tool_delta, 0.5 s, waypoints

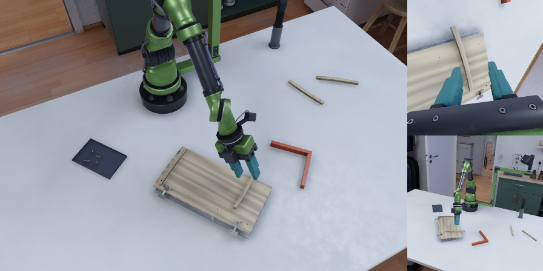R 118 862 498, 37 88 -30, 79 -47 -39, 44. Camera 967, 0 81 59, 100 0 0

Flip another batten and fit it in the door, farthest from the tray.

R438502515556494508513
